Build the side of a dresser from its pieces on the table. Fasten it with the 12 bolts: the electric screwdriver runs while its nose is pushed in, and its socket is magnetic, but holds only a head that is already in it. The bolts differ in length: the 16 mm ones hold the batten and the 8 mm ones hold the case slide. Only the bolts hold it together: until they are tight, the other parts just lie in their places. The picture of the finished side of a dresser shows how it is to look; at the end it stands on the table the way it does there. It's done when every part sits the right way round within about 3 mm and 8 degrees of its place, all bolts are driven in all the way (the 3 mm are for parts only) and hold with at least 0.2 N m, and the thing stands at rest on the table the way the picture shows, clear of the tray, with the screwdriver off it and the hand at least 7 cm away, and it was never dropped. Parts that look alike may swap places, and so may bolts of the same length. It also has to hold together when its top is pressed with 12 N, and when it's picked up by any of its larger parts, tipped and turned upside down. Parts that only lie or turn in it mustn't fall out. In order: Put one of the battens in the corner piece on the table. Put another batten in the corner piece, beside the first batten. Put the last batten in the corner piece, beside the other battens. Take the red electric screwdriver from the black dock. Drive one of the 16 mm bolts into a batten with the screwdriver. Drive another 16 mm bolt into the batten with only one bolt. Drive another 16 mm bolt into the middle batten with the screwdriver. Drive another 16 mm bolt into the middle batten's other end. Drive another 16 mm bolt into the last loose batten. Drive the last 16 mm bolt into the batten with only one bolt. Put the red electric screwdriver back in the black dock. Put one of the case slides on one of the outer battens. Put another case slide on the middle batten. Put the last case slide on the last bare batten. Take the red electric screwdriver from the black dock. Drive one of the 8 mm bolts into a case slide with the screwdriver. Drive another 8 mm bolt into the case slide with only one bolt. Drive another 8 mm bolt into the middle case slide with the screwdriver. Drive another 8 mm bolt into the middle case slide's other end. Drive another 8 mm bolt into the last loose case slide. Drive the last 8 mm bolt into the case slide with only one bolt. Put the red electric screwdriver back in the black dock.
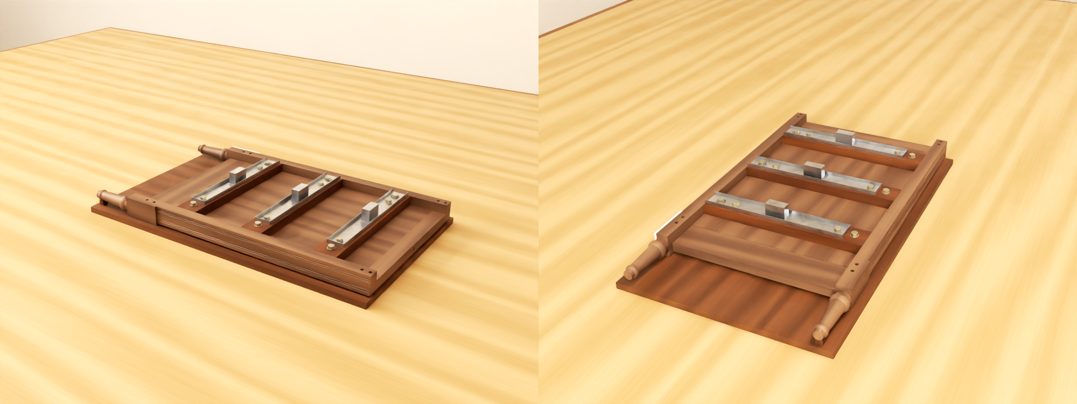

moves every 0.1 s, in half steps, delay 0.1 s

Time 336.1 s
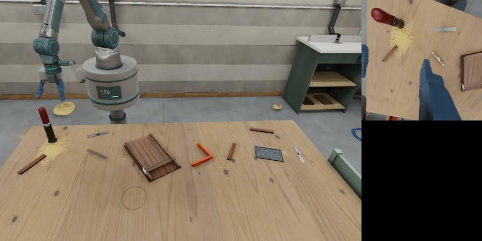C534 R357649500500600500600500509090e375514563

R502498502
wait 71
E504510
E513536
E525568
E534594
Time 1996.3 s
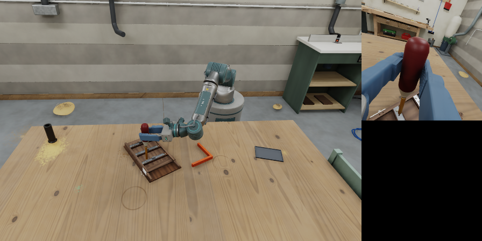C534 R456674475402517514514500599032e550626548

R503502504
R503500504
hold
hold
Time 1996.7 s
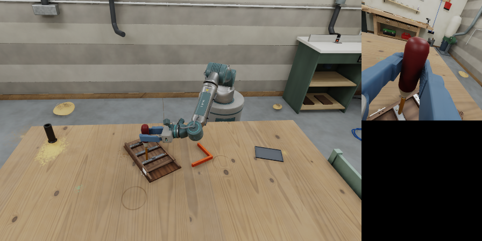C534 R456676475402517514515500599032e550627548

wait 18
R500496502
R500498502
R502500502
hold
R503498504
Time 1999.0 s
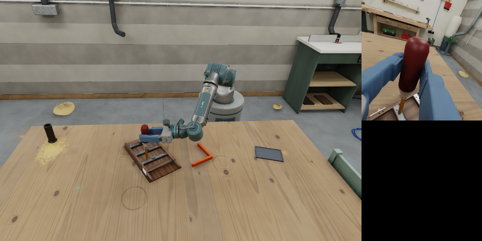C534 R456676475402517514515500599032e550627548

hold
R501498504
R502498502
R502500502
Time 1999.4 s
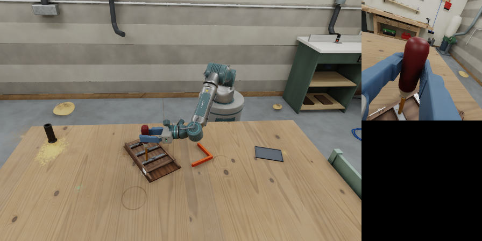C534 R456677475402517514515500599032e550628548

hold
R503498504
R503498504
hold
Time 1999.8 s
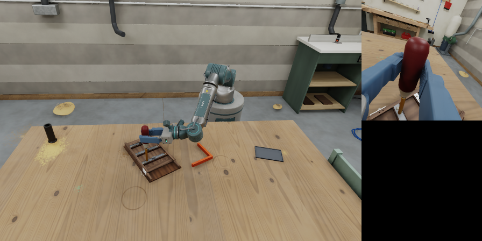C534 R456677475402517514515500599032e550628548

hold
hold
hold
hold
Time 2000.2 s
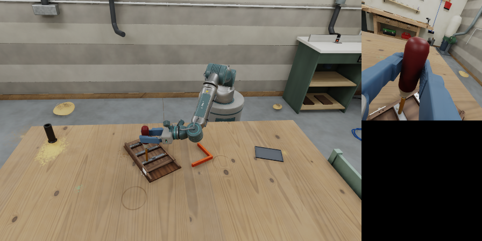C534 R456678475402517514515500599032e550628548

hold
hold
hold
hold
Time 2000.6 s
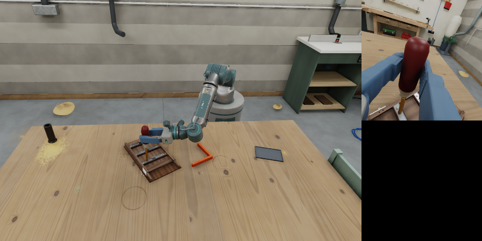C534 R456678475402517514515500599032e550628548

hold
hold
hold
hold
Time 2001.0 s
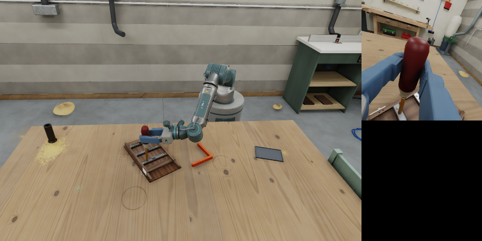C534 R456678475402517514515500599032e550628548

hold
hold
hold
hold
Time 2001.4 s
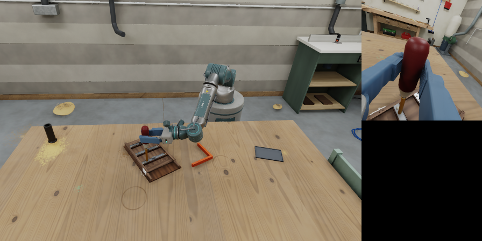C534 R456678475402517514515500599032e550628548

hold
hold
hold
hold
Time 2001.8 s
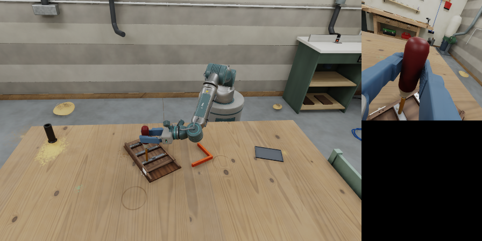C534 R456678475402517514515500599032e550628548

R501492504
hold
R501494504
R503498504
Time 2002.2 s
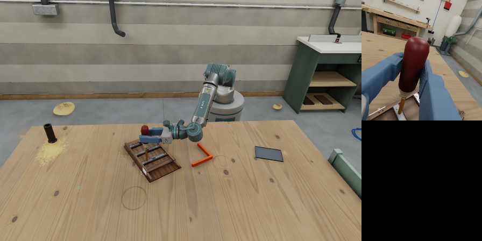C534 R455677475402517514515500599032e550628548

hold
R502498502
hold
hold
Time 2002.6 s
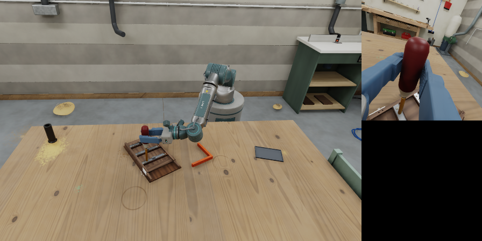C534 R456678475402517514515500599032e550628548

hold
R501496504
hold
hold
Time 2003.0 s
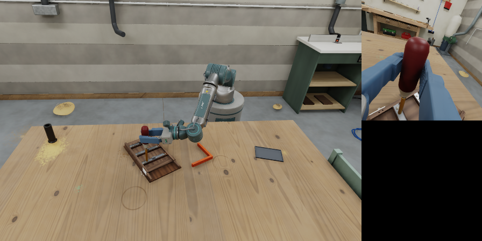C534 R455678475402517514515500599032e550628548

hold
hold
hold
hold
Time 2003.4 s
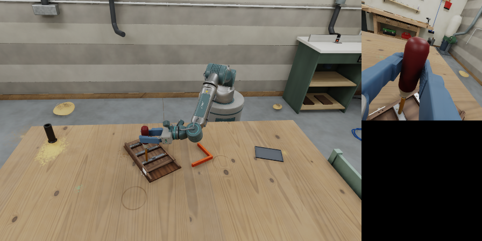C534 R455678475402517514515500599032e550628548

hold
hold
hold
hold
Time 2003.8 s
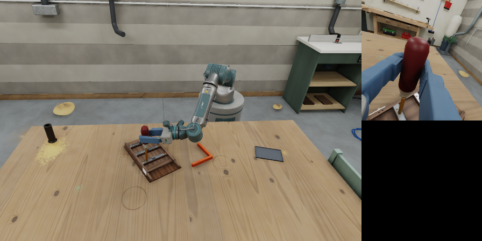C534 R455678475402517514515500599032e550628548

hold
hold
hold
hold
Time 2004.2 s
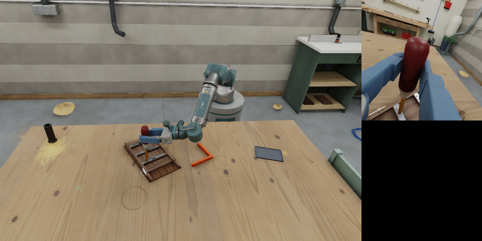C534 R455678475402517514515500599032e550628548

hold
hold
hold
hold
